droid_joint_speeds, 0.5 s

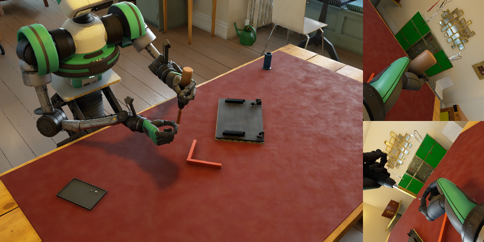R joints 18 6 -36 103 -46 -26 148, 580 56 919, 59 81 6, 81 -59 -6, 0, tips 18 39 106, 19 51 108, 7 43 70, -10 41 62, -22 40 56. L joints 50 18 -37 112 -5 -61 134, 643 17 1096, 68 -73 -5, -72 -67 15, 0, tips 14 -49 121, 23 -43 123, 5 -46 123, -9 -33 64, -21 -36 65. Torso joints 206. Base. Camera 1409 -653 1720, -62 54 -58, 66 75 0

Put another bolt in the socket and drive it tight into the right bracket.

[0.07, 0.08, -0.03, 0.02, 0.17, 0.01, -0.05, 1.00, 0.000, 0.000, 0.000, 0.000, 0.000, 0.000, 0.000, 0.000, 0.000, 0.000, 0.000, 0.000, 0.000, 0.000, 0.000, 0.00, 0.00, 0.00, 0.00, 0.00, 0.00, 0.00, 1.00, 0.000, 0.000, 0.000, 0.000, 0.000, 0.000, 0.000, 0.000, 0.000, 0.000, 0.000, 0.000, 0.000, 0.000, 0.000, 0.000, 0.000, 0.000, 0.000]
